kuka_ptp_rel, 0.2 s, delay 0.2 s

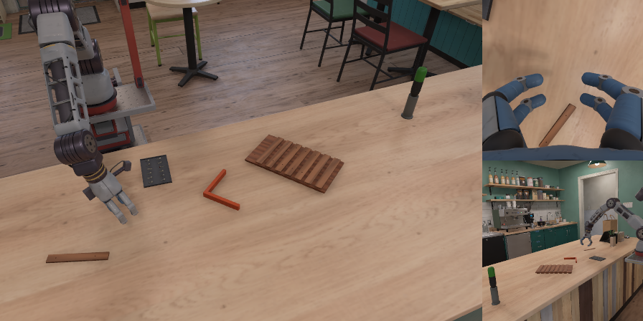R joints 5 44 89 21 46 -38, 946 5 90, 9 25 -96, 94 30 16, 54, tips 18 -35 135, 18 35 135, -18 36 135, -18 -36 135. Torso joints 355. Base. Camera 1758 40 928, -70 28 -66, 38 93 0

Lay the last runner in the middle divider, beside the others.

PTP_REL {A1 3.66, A2 2.65, A3 -5.10, A4 0.68, A5 3.66, A6 7.32}
